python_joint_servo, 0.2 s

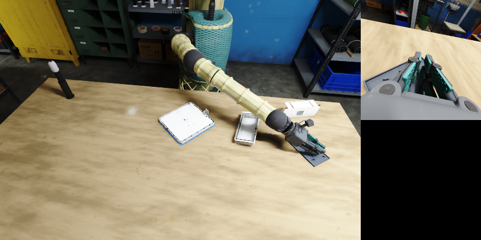R joints 107 1 58 52 -10 -22 -52, 1048 275 39, 45 78 -45, 86 -50 -1, 10. Torso joints 299. Base. Camera 1467 -364 750, -68 7 -73, 11 99 -1
arm.servo_j([1.873, 0.017, 1.013, 0.903, -0.170, -0.383, -0.908])
arm.gripper.move(0.010)
torso.move(0.299)
base.move(0.000, 0.000, 0.000)

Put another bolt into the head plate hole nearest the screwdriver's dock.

arm.servo_j([1.867, 0.016, 1.015, 0.900, -0.171, -0.380, -0.913])
